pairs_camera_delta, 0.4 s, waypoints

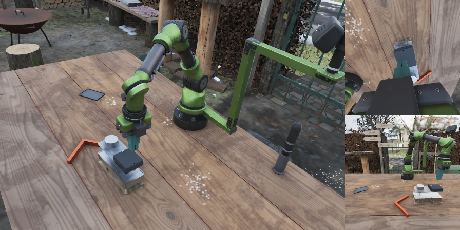R -125 97 861, -12 78 62, -81 29 -52, 2. Camera 756, 7 -82 -56

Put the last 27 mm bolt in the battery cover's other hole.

position x=+8 y=+34 z=-4 rotation rx=+6.1 ry=-6.4 rz=+1.6 grip=-2
